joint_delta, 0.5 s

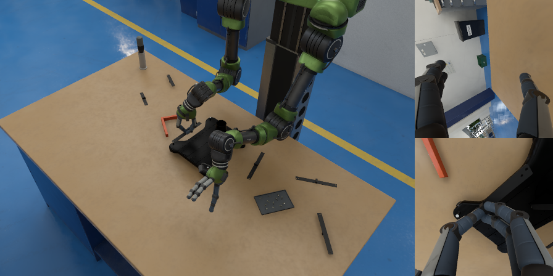R joints -18 -7 123 -33 -90 -132, 436 -168 96, 0 -1 -100, -79 61 -1, 0, tips 0 -7 145, 12 9 146, -12 1 144. L joints -7 21 95 -18 -96 3, 729 219 192, 86 19 -47, -50 19 -84, 126, tips 0 75 145, 12 -74 147, -12 -74 147. Torso joints 600. Base. Camera 1302 764 1330, -52 -48 -71, -69 72 2

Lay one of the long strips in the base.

R477487491505514518500t500509496i500487493m500497499 B500500500
